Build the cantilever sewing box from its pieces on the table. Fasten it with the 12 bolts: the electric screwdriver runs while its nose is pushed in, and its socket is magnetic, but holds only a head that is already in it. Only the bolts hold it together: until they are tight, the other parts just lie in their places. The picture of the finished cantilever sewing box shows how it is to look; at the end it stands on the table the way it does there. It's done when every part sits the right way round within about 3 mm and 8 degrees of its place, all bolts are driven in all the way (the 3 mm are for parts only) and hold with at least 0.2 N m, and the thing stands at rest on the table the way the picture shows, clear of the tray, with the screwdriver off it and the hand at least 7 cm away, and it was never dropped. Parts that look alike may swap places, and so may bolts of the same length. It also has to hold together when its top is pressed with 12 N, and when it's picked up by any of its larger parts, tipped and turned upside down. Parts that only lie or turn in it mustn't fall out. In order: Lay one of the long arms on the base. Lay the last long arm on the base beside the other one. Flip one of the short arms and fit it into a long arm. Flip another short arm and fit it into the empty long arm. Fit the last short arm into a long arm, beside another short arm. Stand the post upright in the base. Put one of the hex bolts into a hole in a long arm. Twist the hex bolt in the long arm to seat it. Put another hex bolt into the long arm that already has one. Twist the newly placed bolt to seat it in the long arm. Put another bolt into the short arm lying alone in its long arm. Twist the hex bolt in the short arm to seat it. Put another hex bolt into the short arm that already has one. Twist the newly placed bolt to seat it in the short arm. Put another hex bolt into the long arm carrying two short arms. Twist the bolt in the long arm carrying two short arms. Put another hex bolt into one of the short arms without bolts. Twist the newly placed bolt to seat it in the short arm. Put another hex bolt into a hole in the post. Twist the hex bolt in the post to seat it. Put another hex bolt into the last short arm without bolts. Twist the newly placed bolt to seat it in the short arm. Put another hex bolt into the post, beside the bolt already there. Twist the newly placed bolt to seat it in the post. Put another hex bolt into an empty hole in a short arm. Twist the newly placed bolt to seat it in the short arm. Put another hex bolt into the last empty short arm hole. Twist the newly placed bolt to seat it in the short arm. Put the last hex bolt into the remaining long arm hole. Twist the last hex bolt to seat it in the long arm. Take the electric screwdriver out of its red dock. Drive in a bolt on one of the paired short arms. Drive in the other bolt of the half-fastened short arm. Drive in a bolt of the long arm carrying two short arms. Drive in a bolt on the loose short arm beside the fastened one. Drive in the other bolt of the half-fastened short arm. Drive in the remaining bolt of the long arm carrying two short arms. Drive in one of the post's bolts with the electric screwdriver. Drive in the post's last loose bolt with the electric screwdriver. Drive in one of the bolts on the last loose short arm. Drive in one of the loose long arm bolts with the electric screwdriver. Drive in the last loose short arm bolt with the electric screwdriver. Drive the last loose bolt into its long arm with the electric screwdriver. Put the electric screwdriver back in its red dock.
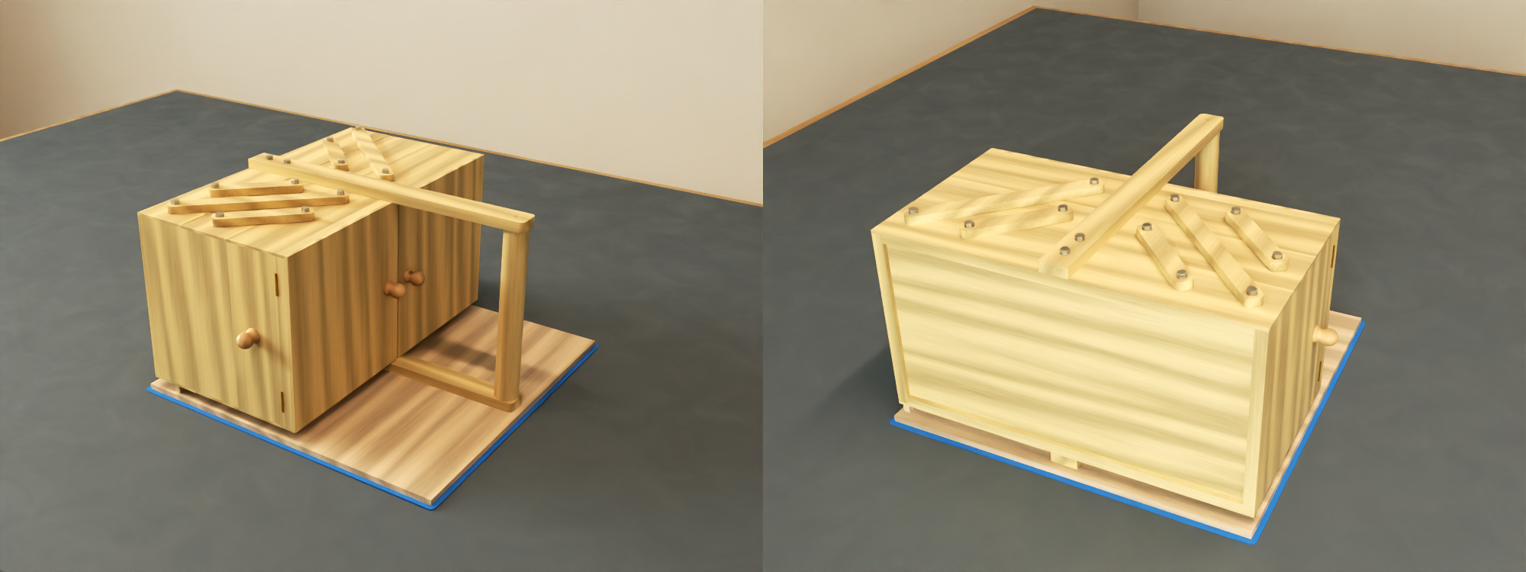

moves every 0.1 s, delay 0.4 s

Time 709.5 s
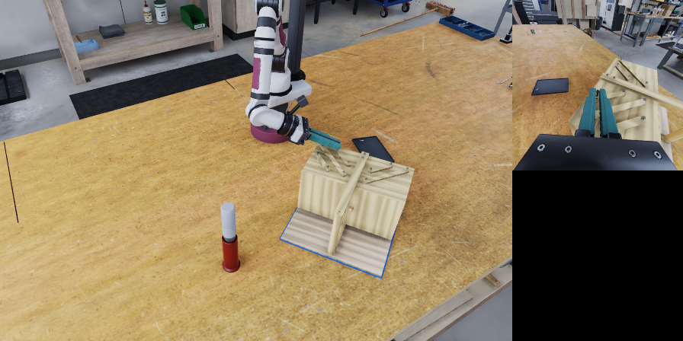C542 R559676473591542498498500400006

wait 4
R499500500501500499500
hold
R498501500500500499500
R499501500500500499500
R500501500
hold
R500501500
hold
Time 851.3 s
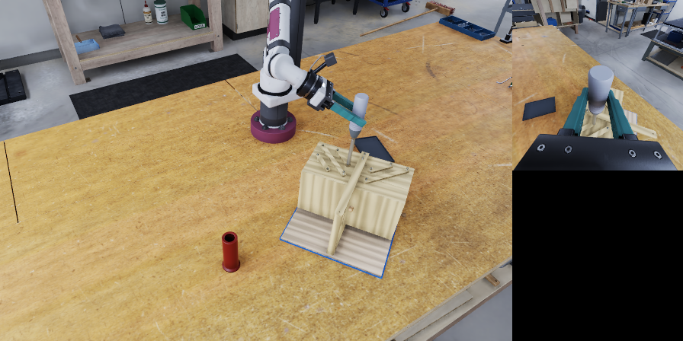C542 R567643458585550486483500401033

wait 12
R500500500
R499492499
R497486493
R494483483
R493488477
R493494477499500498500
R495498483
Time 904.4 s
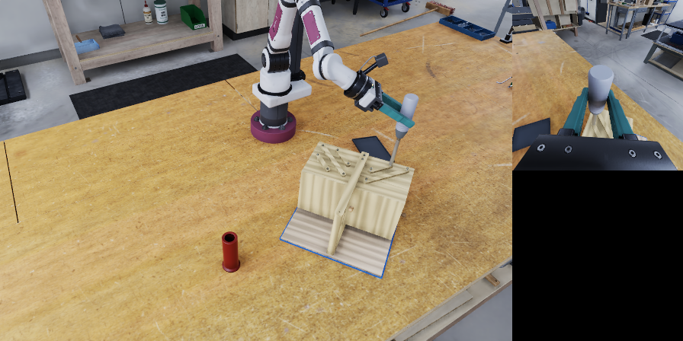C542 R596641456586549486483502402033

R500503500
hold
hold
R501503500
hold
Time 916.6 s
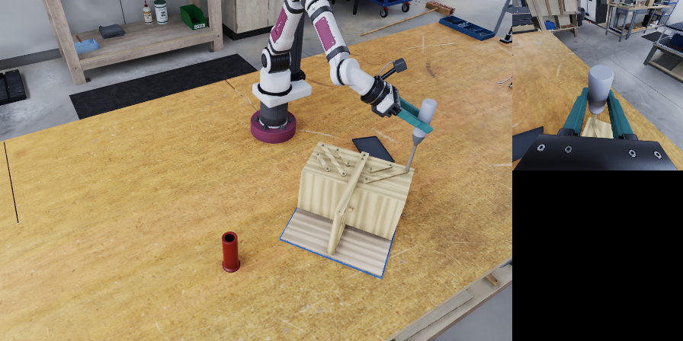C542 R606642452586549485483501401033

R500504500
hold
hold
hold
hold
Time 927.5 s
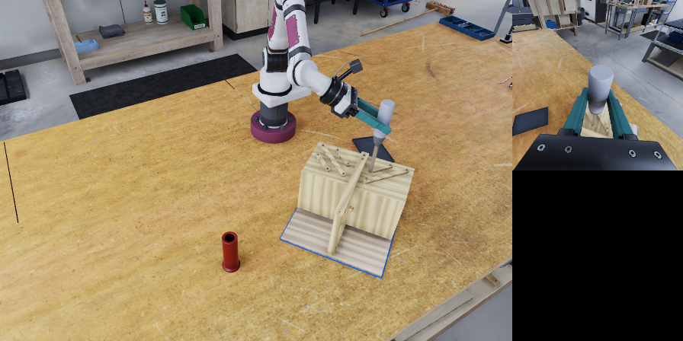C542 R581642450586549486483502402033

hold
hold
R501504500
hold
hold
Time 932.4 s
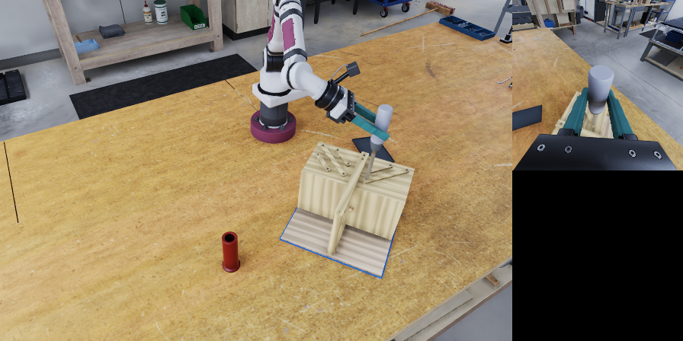C542 R576639440585550486483502402033

R500503500
hold
R500503500
R500504500
hold
hold
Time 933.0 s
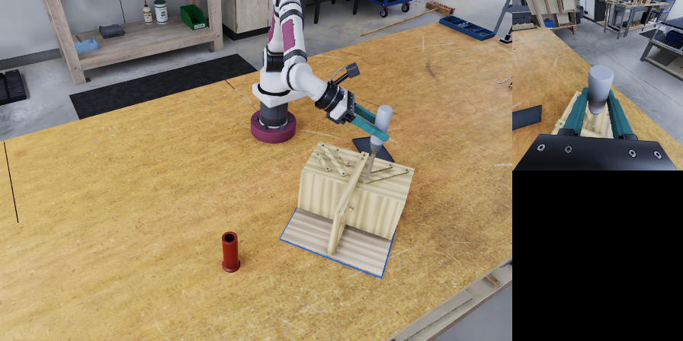C542 R576640440586550486483502402033

R501503500
hold
R500503500
hold
hold
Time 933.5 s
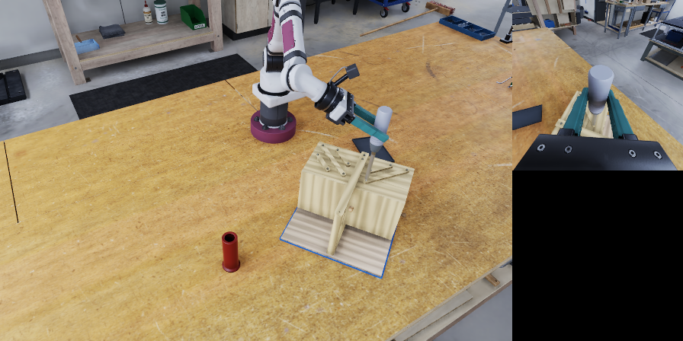C542 R576641440586550486483502402033

hold
hold
R500503500
hold
hold
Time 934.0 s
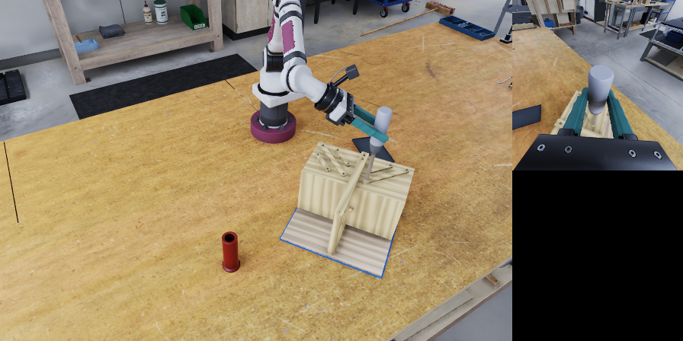C542 R576641440586550486483502402033

hold
hold
hold
hold
R501503500
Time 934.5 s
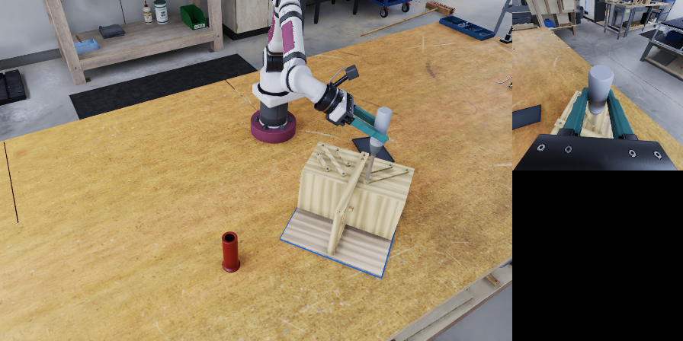C542 R576641440586550486483502402033

hold
R500503500
hold
hold
hold
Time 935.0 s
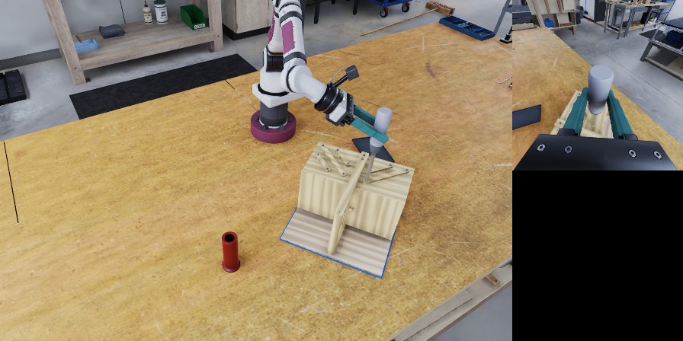C542 R576641440586550486483502402033

R500503500
hold
R500503499
hold
R500503500
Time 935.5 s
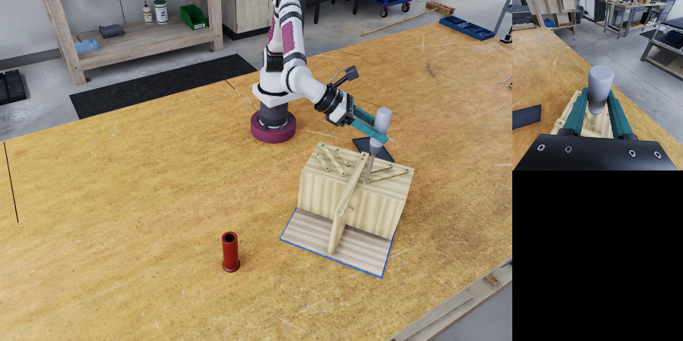C542 R576641440586550486483502402033

hold
R501503500
hold
R500503500
hold
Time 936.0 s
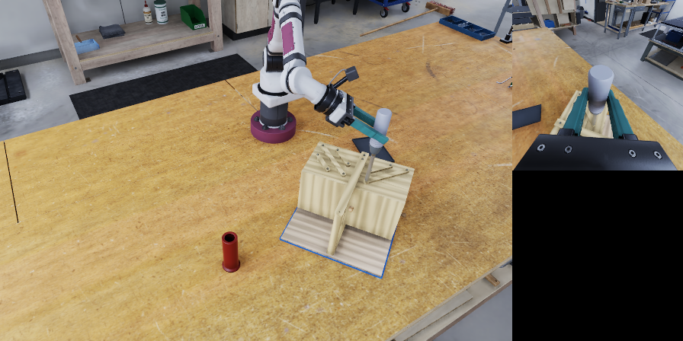C542 R576642440586550486483502402033

R500503500
R500504500
hold
hold
hold
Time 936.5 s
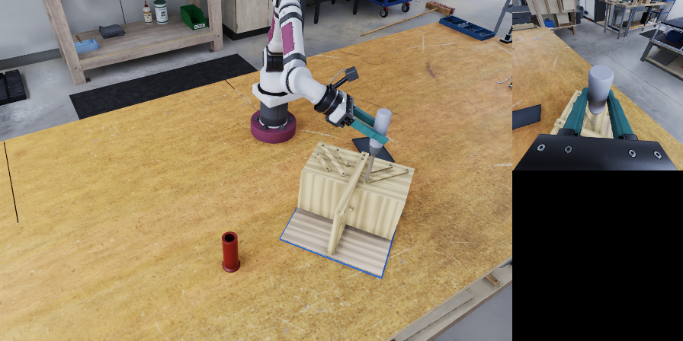C542 R576642440586550486483502402033

hold
hold
R500504500
hold
hold
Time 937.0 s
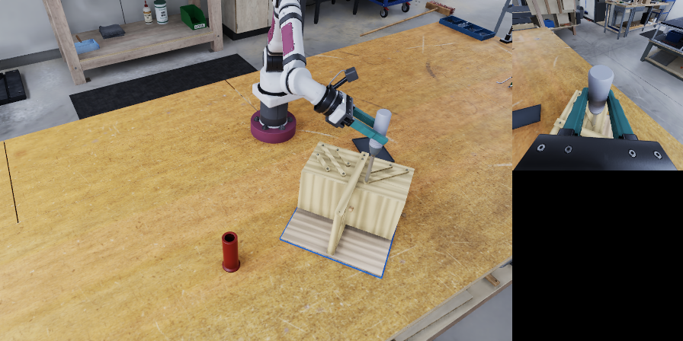C542 R576642440586549486483502402033

hold
hold
hold
hold
R500504500
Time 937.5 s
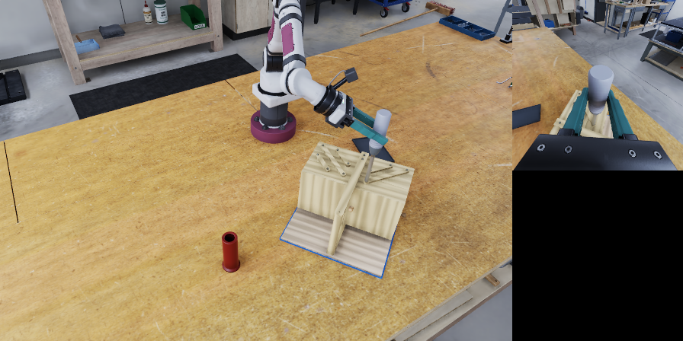C542 R576642440586549486483502402033

hold
hold
hold
hold
R500504500
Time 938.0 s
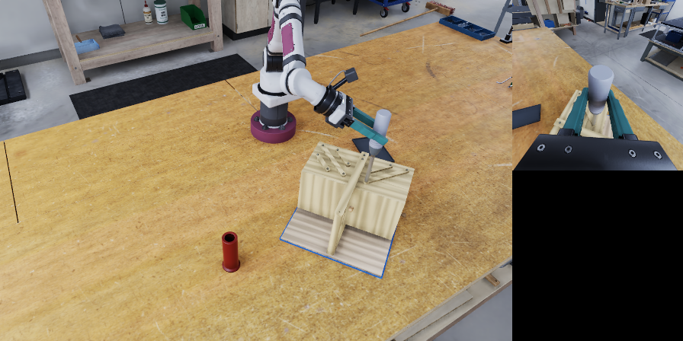C542 R576643440586549486483502402033

hold
hold
hold
hold
hold
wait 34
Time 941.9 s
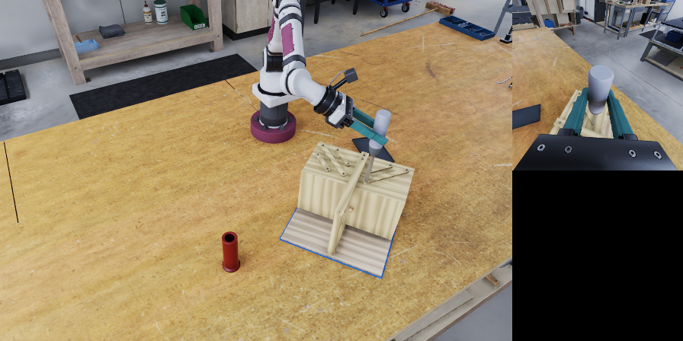C542 R576643440586549486483502402033

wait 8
R501503500
R501497500
R500489499
R495484498499501500500
R487480495497504500500
R474484488497509500500
R460490482499513499500
R453495479500516499500
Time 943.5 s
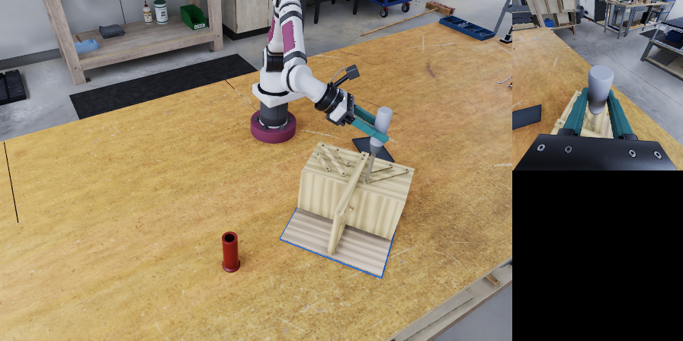C542 R576640440585550486483502402033

R450499477500517500500
R449502476500517501500
R449504476500517500500
R448505477500516500500
R448506477500515500500
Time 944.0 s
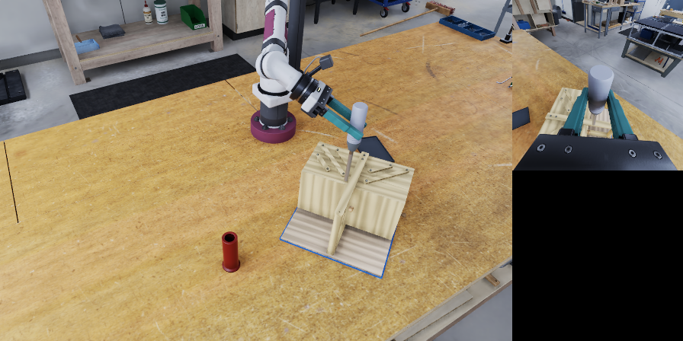C542 R557634431581549466462499408033

R448508477500515500500
R449509478500515500500
R448509477499515500500
R448510477499514501500
R449512478500514500500
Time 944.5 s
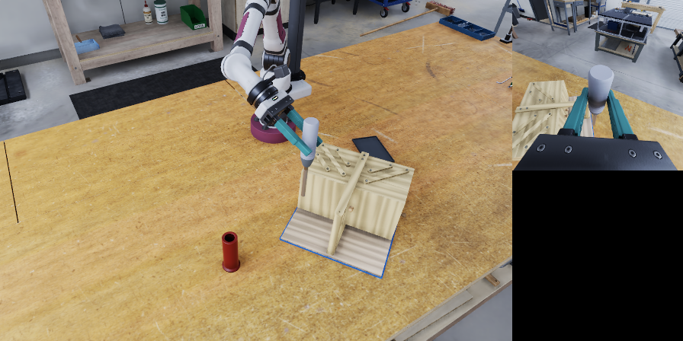C542 R529637419568549445437500422033

R450515479500514500500
R455517481499512500500
R461518483500510500500
R473519488501507500500
R486518494
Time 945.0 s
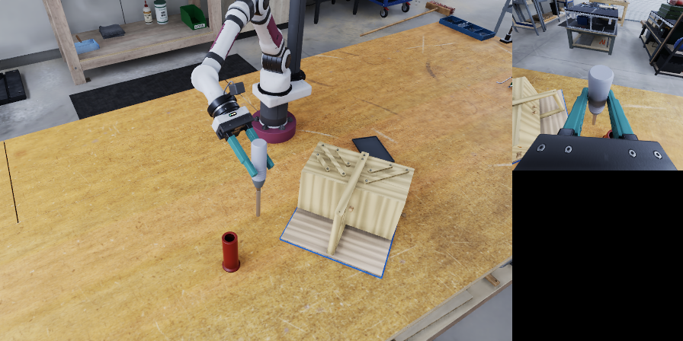C542 R501643407551549429419500441033

R494517498
R499516500
R500518500
R500522500
R500526500
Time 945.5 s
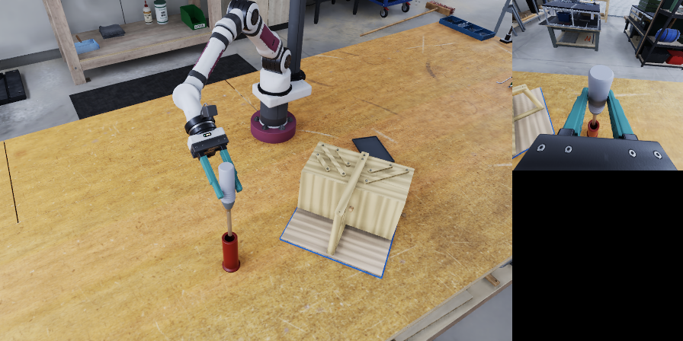C542 R486653400542549424413500451033

R500528501
R500527501
R500527500
R500522500
R500516500
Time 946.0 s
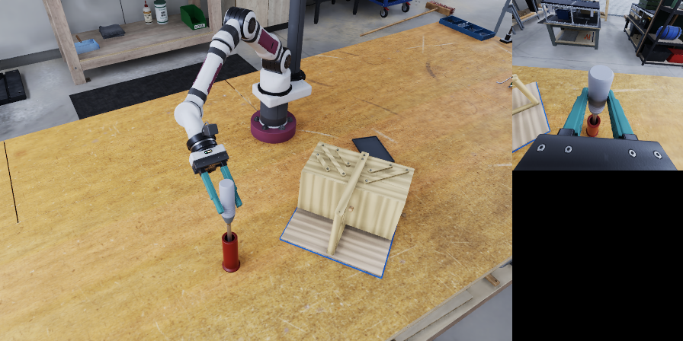C542 R486664400542549424413500451033

R499512501
R500510501
R500510500
R500509500
R500505500
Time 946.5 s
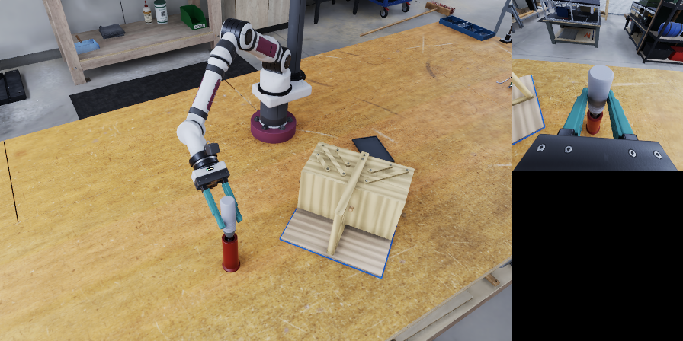C542 R486677400542549424413500451033

hold
R500500501
hold
hold
R500500500501500499523
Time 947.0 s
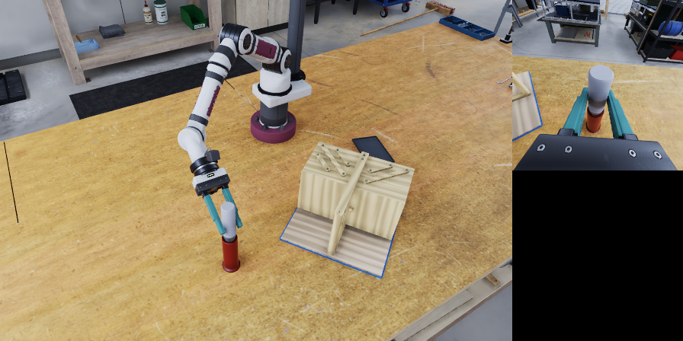C542 R486682400542549424413500451033

hold
hold
hold
hold
hold
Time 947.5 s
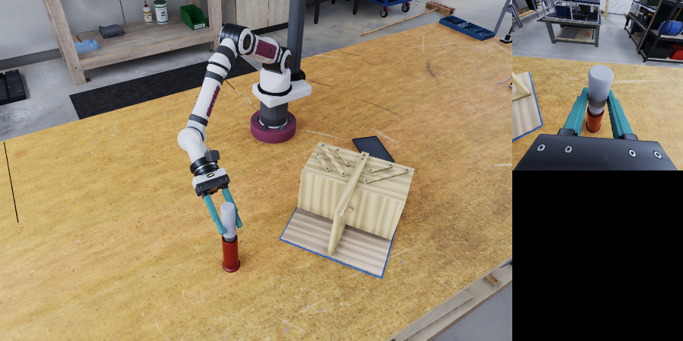C542 R486682400542549424413500452033

R498498503
R496493509
R493488514
R491484517
R490483518
R490483518
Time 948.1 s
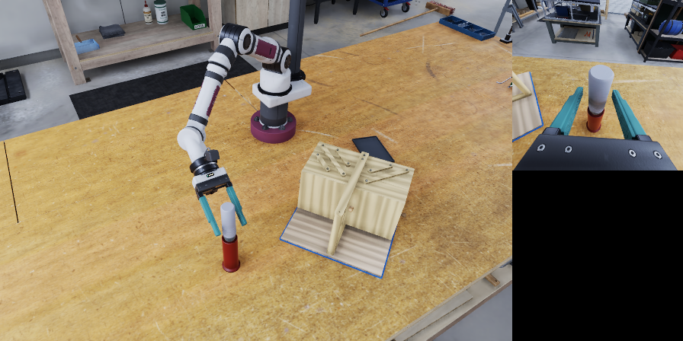C542 R486682400543549424413501451056

R492485516
R494489513
R496493508
R498497503
R500499501500500500500
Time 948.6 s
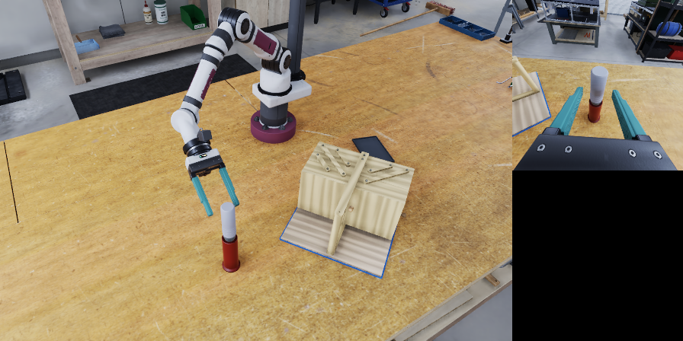C542 R480673410542549424412501452056

hold
hold
hold
hold
hold
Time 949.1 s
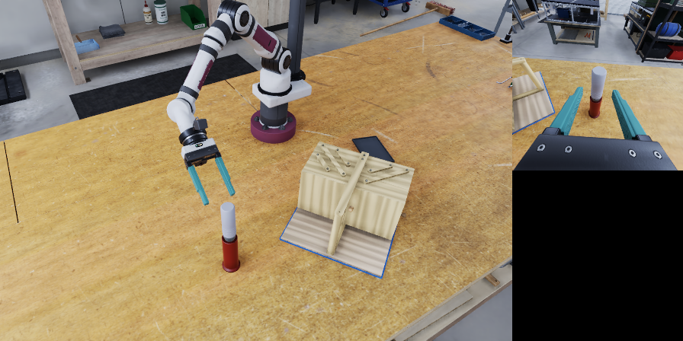C542 R479670414542549424412501452056

hold
hold
hold
hold
hold
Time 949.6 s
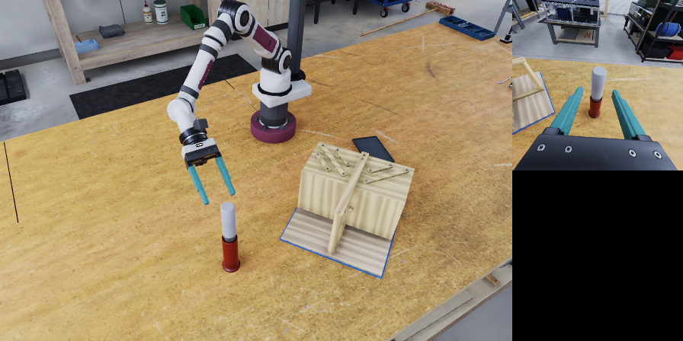C542 R479670414542549424412501452056

hold
hold
hold
hold
hold
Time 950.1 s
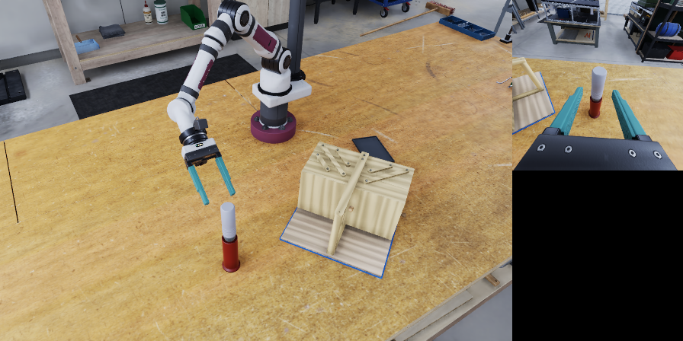C542 R479670414542549424412501452056

done
